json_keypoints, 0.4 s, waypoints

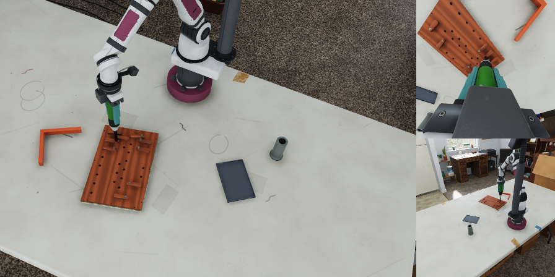R 359 -116 163, 0 -1 -100, -52 -85 1, 34. Camera 1062 356 1255, -56 -13 -82, -37 92 11
{"arm": {"points": [359.2, -115.2, 283.1, 373.2, -92.9, 162.9, 345.0, -139.0, 163.2]}}

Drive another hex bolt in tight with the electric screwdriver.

{"arm": {"points": [363.1, -107.8, 286.4, 366.9, -103.3, 166.2, 356.3, -120.8, 166.9]}}
